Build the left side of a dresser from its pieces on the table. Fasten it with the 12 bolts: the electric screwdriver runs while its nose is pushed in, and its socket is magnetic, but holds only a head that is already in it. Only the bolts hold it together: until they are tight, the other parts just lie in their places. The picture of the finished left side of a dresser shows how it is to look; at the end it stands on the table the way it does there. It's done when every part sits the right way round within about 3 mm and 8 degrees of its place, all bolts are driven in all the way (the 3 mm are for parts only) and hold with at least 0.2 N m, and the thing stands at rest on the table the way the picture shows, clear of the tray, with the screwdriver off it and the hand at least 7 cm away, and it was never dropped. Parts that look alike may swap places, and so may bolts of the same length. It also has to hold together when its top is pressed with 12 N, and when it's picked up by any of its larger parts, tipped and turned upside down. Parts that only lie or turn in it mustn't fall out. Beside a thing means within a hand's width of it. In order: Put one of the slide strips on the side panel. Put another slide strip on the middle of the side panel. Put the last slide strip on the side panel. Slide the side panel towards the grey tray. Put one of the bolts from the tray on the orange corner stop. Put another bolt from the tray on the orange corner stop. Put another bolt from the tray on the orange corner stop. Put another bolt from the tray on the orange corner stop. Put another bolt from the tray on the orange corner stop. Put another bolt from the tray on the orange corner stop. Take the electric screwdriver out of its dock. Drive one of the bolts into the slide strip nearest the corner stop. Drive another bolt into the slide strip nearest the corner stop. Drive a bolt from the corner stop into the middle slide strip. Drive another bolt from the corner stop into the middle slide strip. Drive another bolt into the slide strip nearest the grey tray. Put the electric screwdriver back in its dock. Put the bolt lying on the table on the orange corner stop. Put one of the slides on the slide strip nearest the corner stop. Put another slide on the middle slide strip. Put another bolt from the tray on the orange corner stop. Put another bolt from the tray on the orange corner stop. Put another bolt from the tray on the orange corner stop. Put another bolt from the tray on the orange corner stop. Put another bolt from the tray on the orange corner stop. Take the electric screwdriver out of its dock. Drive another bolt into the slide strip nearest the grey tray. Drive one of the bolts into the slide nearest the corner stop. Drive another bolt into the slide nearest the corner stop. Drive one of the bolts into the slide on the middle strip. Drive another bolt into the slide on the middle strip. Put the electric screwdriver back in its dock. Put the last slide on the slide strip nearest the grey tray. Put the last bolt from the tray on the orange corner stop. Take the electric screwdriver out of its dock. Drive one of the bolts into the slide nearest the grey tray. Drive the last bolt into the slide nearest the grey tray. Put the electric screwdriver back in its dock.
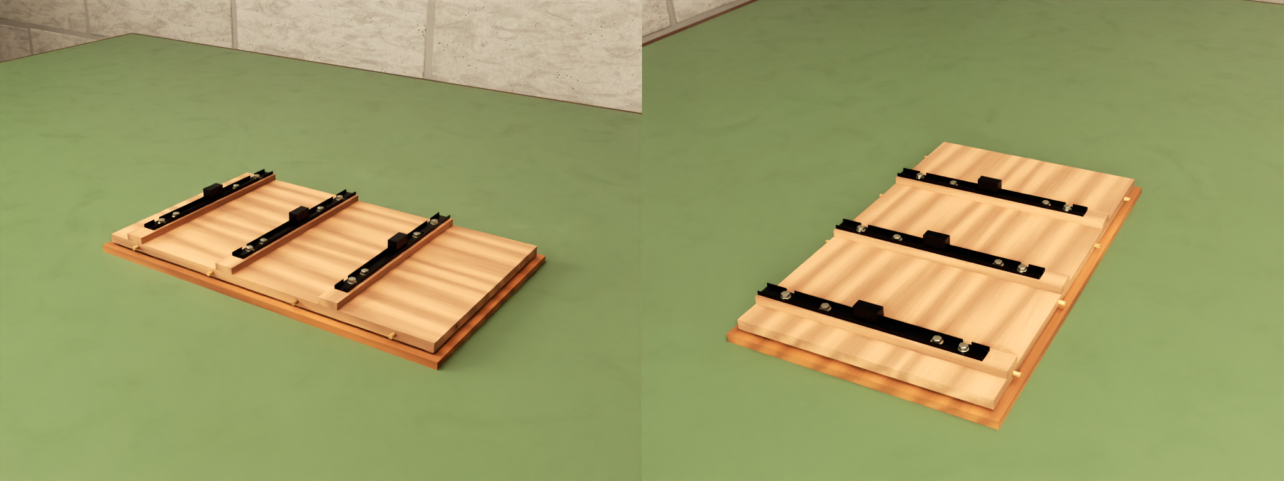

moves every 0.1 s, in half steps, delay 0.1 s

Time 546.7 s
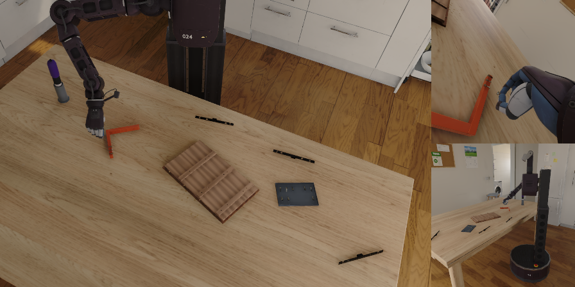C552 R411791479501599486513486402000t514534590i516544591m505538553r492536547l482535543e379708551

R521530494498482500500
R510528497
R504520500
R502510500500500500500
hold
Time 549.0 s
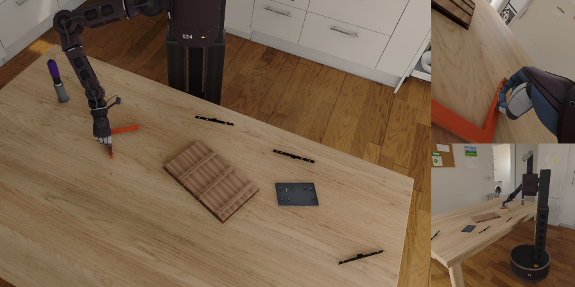C552 R416800477503599485528485405000t514534590i516544591m505538553r492536547l482535543e381715548

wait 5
R502500500
hold
R502502500
hold
R502502500
R502502500
R500504500
R498502500
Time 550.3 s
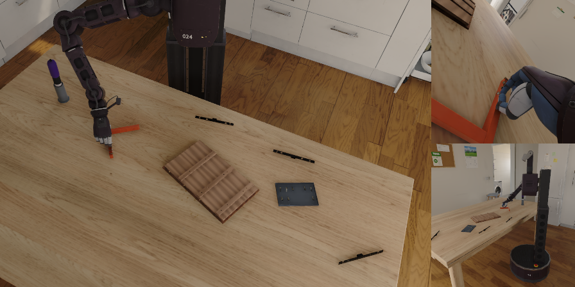C552 R416800477503599485528485405000t514534590i516544591m505538553r492536547l482535543e381716548

R496502500
R494502498i501494496
hold
hold
Rt500502500i501495497
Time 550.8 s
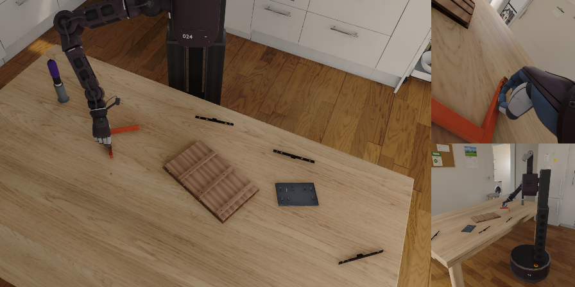C552 R415800477504599485528485405000t514534590i516544591m505538553r492536547l482535543e381716548

Rm500499501r500499501l500499501
hold
Rm500499502e501508510
Rr500500501
Ri501496498m500500501
Rt500501500i500498499
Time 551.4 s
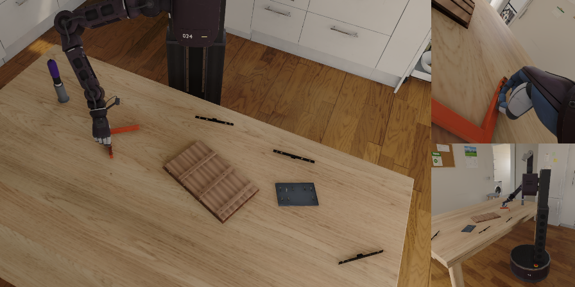C552 R415800477504599485528485405000t515534590i516544591m505537555r492535548l482534544e381717549

Rt500499500i500501500m500500499r500500499
Rt500497500i500503500
Rt500496500i500504500
hold
R502500500
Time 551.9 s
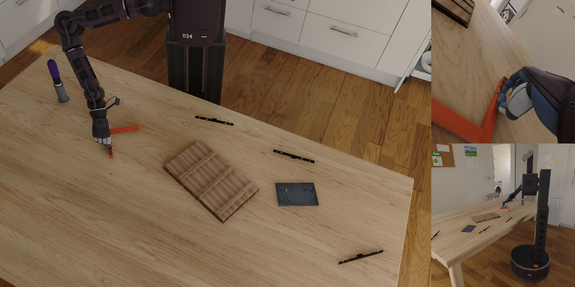C552 R415800477503599485528485405000t515533589i516547591m505537554r492535548l482534544e381717549

Rt500496502
hold
Rt500496502
R502500500t500496502
R502494500t500496502
R500486500t500496502
R494478498
R486474499t500501500i500501500m500500503r500500502l500500501
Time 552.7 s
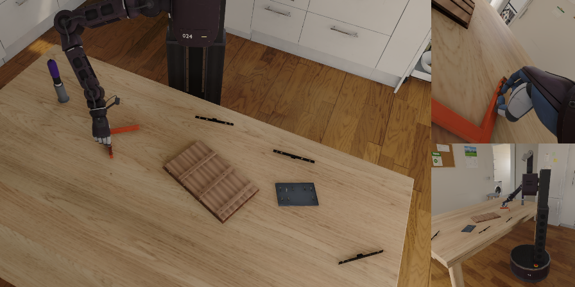C552 R415799477503599485528485405002t515528591i516548591m505537554r492535548l482534544e381716549

R482474499i499501500m500500505r500499503l501498503
R484480501m500499506l501499505
R492488499m500500505r500499505
Rm500500502l500500503
Rm500500502r500500504
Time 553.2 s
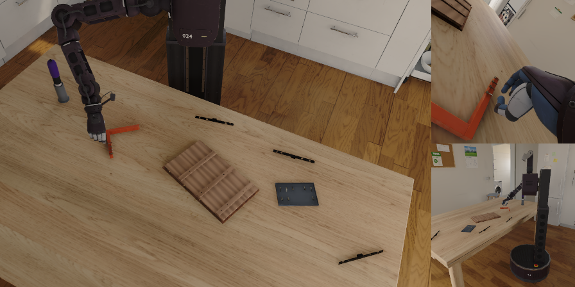C552 R411794477503599485528485405001t515529591i515549591m505536560r492534551l482533548e379711550

R502498500m500500502l500500501
hold
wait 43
R502496500
R502488500
R502478502
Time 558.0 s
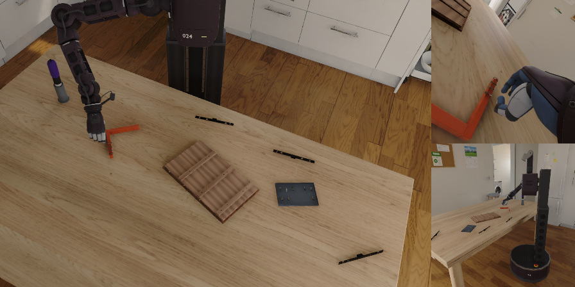C552 R411794477503599485528485405001t515529591i515549591m505536562r492534555l482533550e379711550

R502470500
R500468500
R500474500
R500482500
R502490500
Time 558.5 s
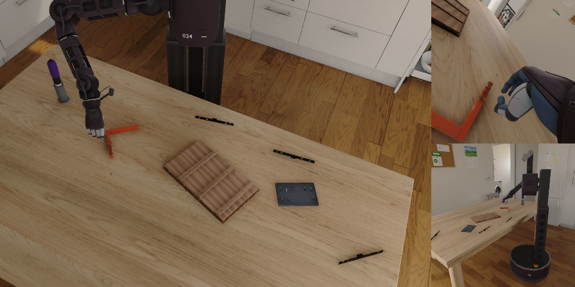C552 R411787477503599485528485405001t515529591i515549591m505536562r492534555l482533550e379707552

hold
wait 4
B500501500
B501504500
B503509500
B504515500
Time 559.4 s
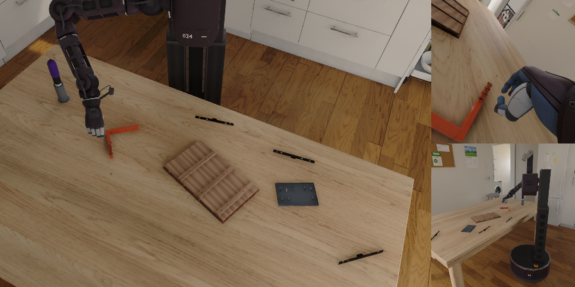C552 R411787477504599485528485405001t515529591i515549591m505536562r492534555l482533550e379706552

B506520500
B507525500
B508530500
B509536500
B511540500
